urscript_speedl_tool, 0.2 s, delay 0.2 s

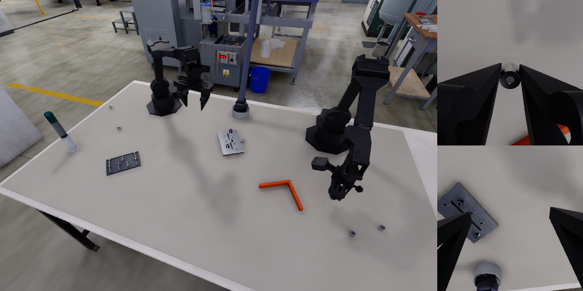R -108 480 708, -4 100 1, -92 -4 39, 66. L 410 688 416, 0 100 0, -62 0 -78, 15. Camera 738, -1 71 71, 100 2 0

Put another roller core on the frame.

speedl(in_tool([0.000, 0.000, 0.000, 0.00, 0.00, 0.00]), a=5) # right
rq_move(0) # right
speedl(in_tool([-0.223, 0.024, -0.046, -0.06, 0.01, 0.55]), a=5) # left
rq_move(215) # left
